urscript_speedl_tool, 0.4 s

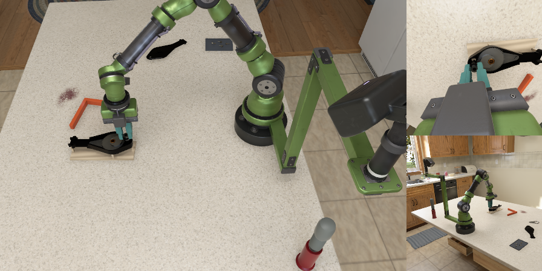R -233 811 685, -1 100 0, -99 -1 -11, 16. Camera 891, 0 77 64, 100 0 0

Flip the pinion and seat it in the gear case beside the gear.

speedl(in_tool([0.006, -0.004, 0.000, 0.00, 0.00, 0.00]), a=5)
rq_move(255)
